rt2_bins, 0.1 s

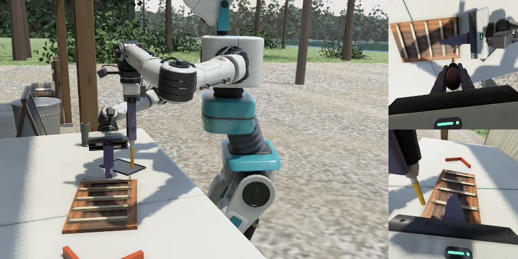R 429 303 823, -19 84 -50, 98 22 -1, 0. L 361 257 939, 0 0 -100, 22 -97 0, 30. Base. Camera 160 1357 1257, 0 -97 -26, -100 -1 2

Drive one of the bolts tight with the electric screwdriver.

0 132 121 128 128 128 125 255 132 122 128 128 128 124 254 128 128 130
